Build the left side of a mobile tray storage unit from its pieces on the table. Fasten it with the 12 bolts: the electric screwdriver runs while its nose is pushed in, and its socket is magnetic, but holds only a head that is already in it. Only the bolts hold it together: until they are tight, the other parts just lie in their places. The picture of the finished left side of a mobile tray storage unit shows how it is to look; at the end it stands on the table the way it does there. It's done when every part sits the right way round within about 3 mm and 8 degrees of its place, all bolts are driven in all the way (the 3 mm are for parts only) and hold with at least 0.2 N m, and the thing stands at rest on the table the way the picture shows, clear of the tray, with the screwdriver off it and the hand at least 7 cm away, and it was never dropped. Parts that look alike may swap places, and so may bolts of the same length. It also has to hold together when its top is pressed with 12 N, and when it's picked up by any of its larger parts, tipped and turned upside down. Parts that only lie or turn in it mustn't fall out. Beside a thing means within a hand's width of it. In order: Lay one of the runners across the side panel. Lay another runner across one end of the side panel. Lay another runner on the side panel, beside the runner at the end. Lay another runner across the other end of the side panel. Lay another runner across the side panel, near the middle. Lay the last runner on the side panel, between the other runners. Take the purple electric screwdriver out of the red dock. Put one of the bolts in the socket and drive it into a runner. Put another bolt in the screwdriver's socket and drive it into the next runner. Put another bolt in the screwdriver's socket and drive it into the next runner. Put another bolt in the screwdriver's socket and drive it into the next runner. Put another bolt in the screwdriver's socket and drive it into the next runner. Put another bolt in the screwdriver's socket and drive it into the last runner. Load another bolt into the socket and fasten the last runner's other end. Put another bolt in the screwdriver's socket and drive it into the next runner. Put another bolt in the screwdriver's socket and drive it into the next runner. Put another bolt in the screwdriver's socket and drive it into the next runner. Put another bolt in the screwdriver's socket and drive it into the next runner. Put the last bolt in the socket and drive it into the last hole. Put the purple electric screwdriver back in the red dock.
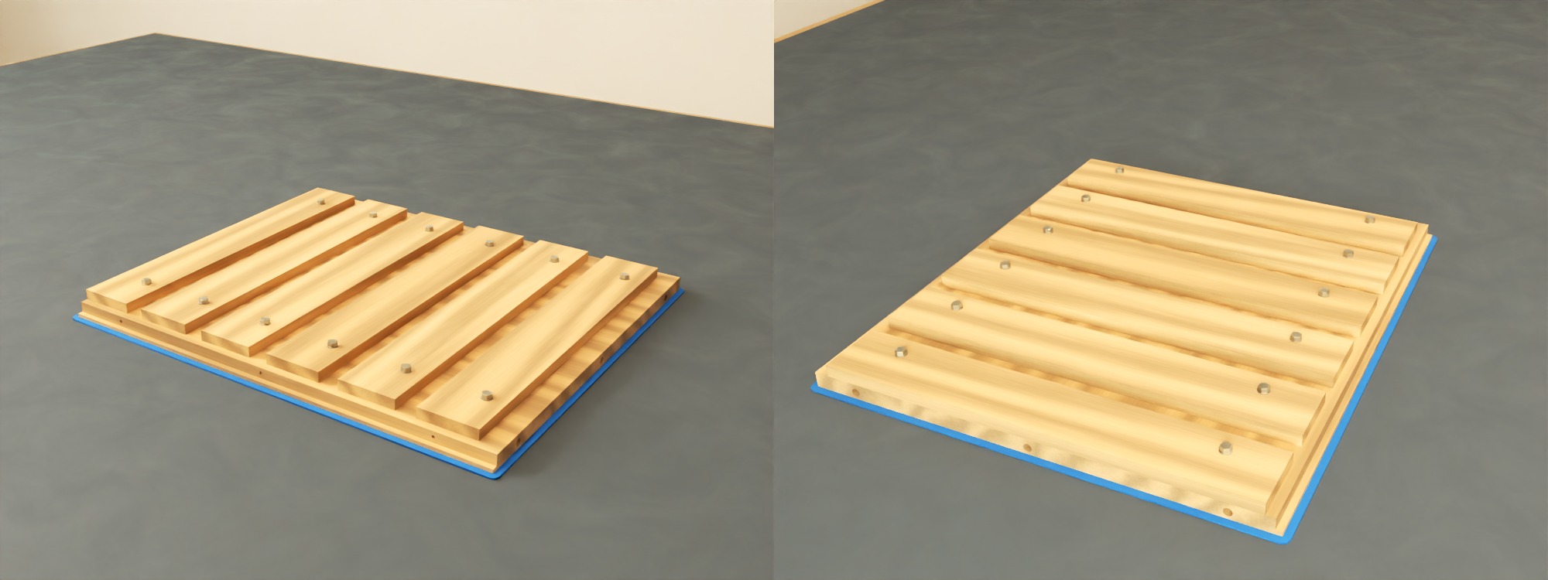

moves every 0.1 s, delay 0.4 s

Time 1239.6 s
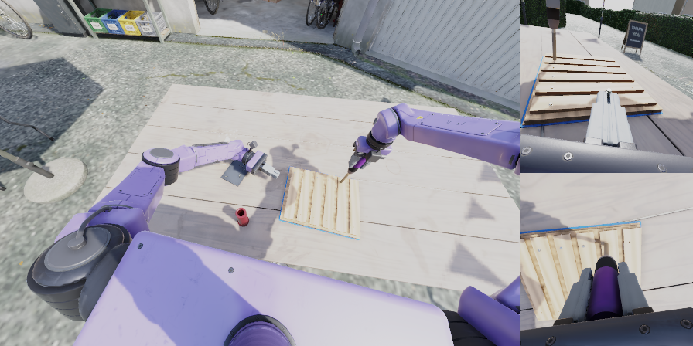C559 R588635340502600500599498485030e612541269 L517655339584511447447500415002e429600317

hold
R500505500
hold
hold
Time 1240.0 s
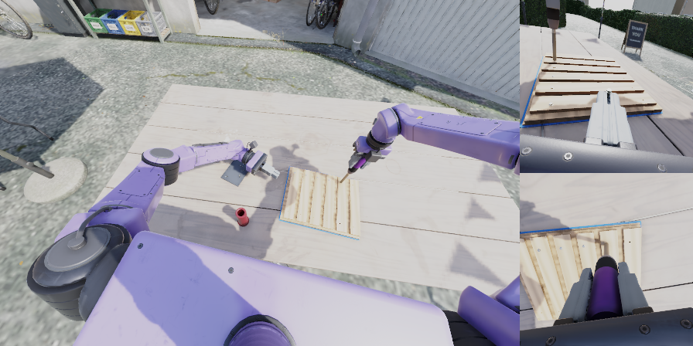C559 R588635340502600501599498485030e612541268 L517655339584511447447500415002e429600317

R501505500
hold
hold
hold
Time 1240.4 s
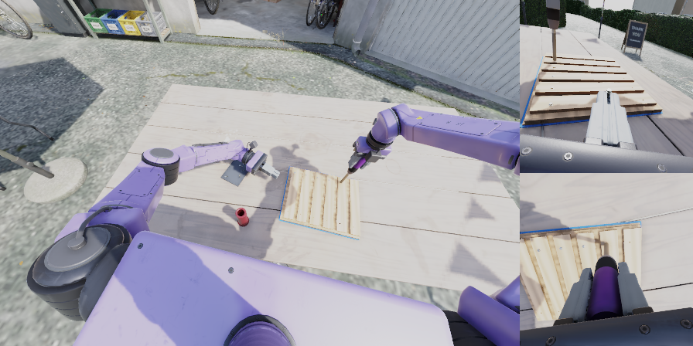C559 R588635340502600501599498485030e612541269 L517655339584511447447500415002e429600317

hold
hold
R500505499
hold
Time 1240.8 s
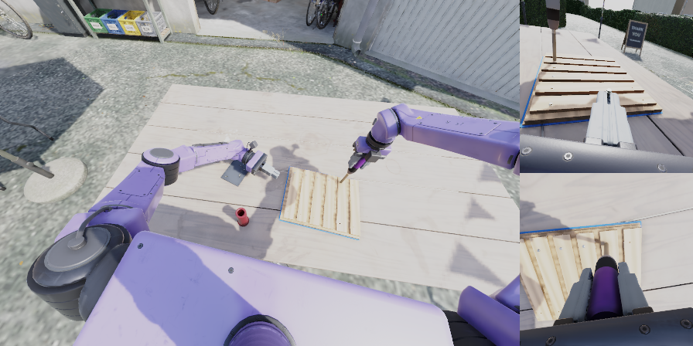C559 R588635340502600500599498485030e612541269 L517655339584511447447500415002e429600317

hold
hold
hold
hold
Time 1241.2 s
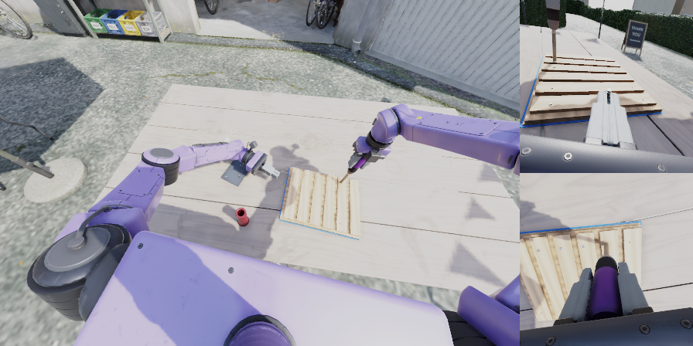C559 R588635340502600501599498485030e612541269 L517655339584511447447500415002e429600317

hold
hold
hold
R501504500
